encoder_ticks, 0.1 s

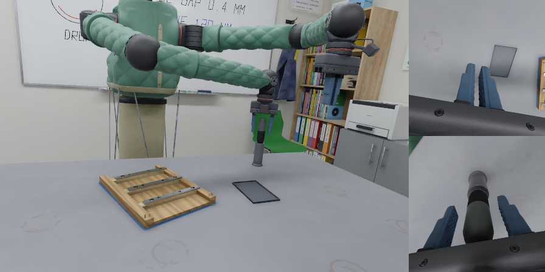R joints 76 -15 -97 82 -103 84 -52, 543 435 157, 0 0 -100, 50 86 0, 58. L joints 94 50 -98 82 93 -85 -153, 899 415 322, -1 -1 -100, -7 -100 1, 8. Torso joints 766. Camera 1452 -152 362, -91 33 -23, 33 94 7
2916,1880,941,2981,873,3004,1461,58,3117,2622,937,2983,3103,1077,310,8,766

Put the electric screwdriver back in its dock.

2917,1879,943,2981,876,3007,1461,58,3117,2622,937,2982,3103,1077,310,9,766
